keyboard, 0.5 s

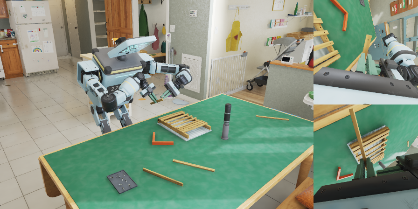R -8 639 1654, 60 78 -17, 71 -42 57, 6. L 40 601 1628, -71 42 -57, -60 -78 16, 6. Base. Camera 804, 0 37 93, 100 0 0

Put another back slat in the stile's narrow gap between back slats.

R> x6 L> a3 f3 s3 z2
